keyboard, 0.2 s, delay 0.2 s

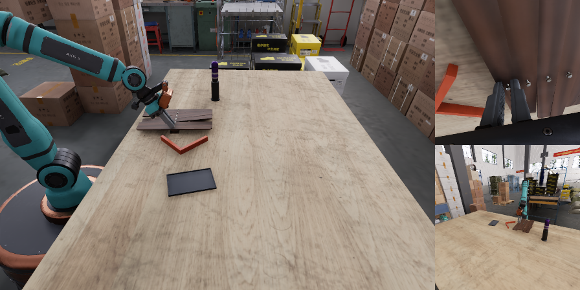R -195 534 908, 51 86 0, -1 0 100, 10. Base. Camera 572, -1 58 82, 100 1 0

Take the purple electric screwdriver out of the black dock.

> r4
